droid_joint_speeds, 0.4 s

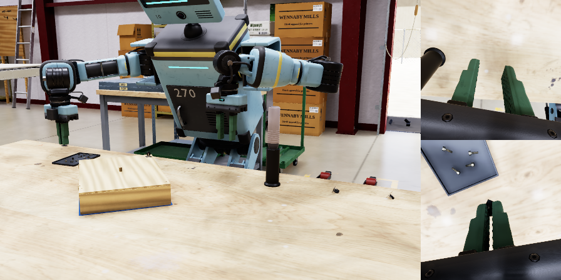R joints 111 44 -81 92 84 -92 51, 559 -259 853, 0 0 -100, 7 100 0, 6. L joints 112 60 -75 113 89 -99 45, 472 302 907, 0 0 -100, -14 -99 0, 29. Torso joints 361. Base. Camera 1552 817 1168, -86 -45 -22, -46 89 -1

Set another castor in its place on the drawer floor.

[0.13, -0.66, -0.04, -0.66, 0.01, -0.05, 0.08, 1.00, 0.01, 0.00, 0.00, 0.00, 0.00, -0.01, 0.00, 0.74, -0.003, 0.000, 0.000, 0.000]
